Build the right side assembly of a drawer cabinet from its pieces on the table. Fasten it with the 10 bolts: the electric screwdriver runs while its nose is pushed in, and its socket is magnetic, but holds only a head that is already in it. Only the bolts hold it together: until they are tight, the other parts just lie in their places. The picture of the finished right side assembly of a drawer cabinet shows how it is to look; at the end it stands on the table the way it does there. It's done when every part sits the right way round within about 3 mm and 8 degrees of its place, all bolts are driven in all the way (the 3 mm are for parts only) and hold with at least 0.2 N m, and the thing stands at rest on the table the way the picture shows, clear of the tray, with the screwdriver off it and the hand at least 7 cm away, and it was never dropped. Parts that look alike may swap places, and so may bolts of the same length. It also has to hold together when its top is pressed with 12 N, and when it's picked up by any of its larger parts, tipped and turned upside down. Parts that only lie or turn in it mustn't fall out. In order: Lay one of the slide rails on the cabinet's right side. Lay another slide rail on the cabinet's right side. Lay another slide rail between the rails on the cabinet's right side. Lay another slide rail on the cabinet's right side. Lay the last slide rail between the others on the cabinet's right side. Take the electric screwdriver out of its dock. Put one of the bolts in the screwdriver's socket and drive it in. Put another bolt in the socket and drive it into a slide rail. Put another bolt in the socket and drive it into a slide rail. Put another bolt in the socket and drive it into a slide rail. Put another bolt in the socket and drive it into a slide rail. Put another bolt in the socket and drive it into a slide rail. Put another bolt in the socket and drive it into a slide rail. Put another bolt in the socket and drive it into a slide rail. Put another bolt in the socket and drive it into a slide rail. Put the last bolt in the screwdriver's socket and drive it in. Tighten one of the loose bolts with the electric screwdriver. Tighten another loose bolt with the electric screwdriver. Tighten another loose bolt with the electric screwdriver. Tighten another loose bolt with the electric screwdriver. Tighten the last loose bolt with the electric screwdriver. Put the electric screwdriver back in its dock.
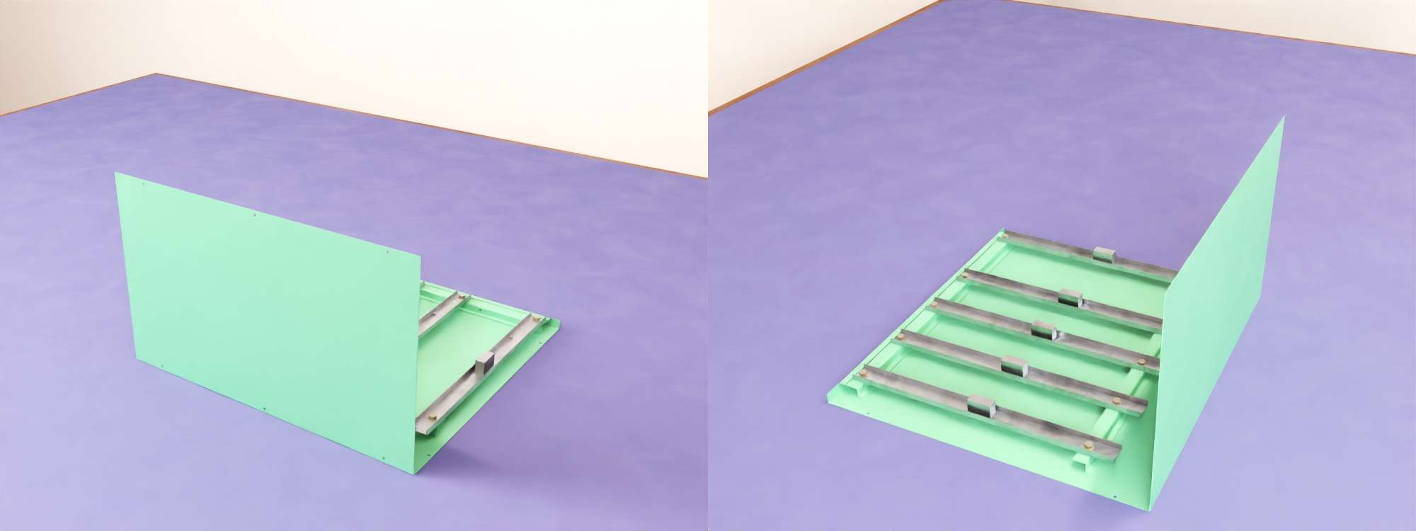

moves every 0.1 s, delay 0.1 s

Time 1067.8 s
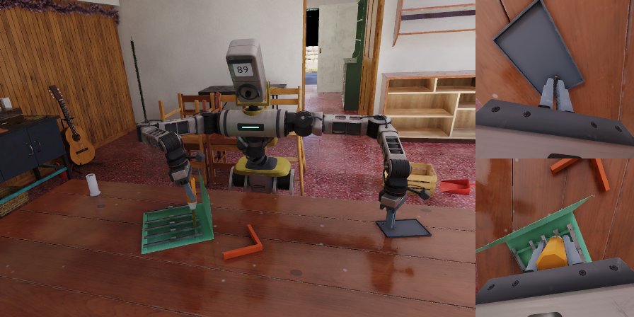C522 R453632486526597501507499400032e401586547 L624663473499600500430499429007e636593543

hold
hold
hold
R500505500
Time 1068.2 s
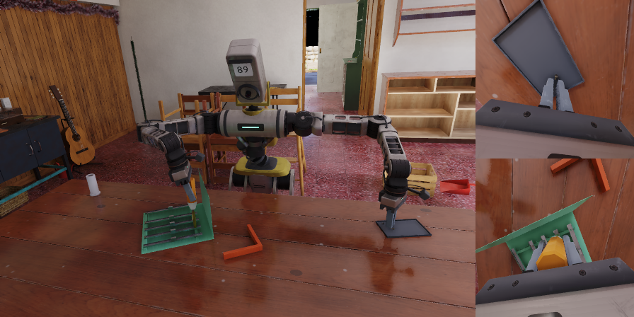C522 R453632486526597501507499400032e401586547 L624663473499600500430499429007e636593543

hold
hold
hold
hold
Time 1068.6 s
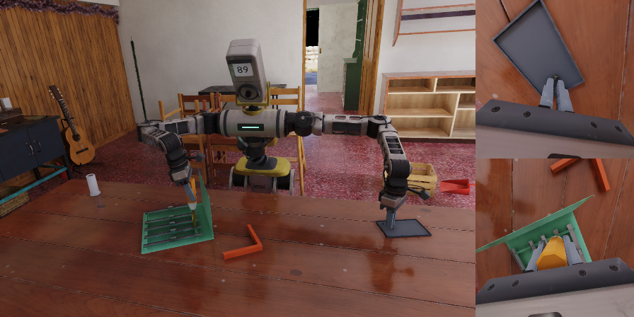C522 R453632486526597501507499400032e401586547 L624663473499600500430499429007e636593543

R500505500
hold
hold
R500505500
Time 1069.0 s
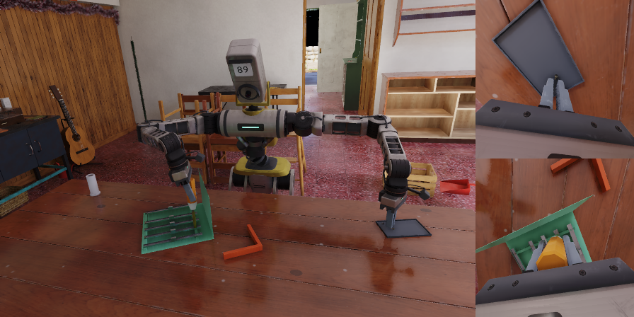C522 R453632486525597501507499400032e401586547 L624663473499600500430499429007e636593543

hold
hold
R500505500
hold
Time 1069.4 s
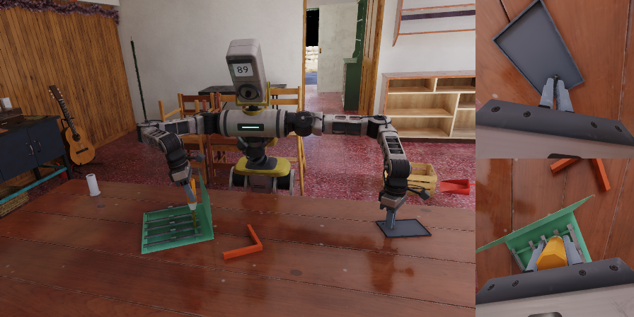C522 R453633486525597501507499400032e401586547 L624663473499600500430499429007e636593543

hold
hold
hold
hold
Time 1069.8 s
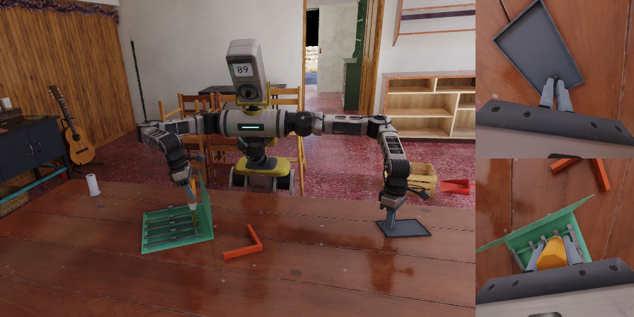C522 R453633486525597501507499400032e401586547 L624663473499600500430499429007e636593543

hold
R500502500
R500498500
R500497500
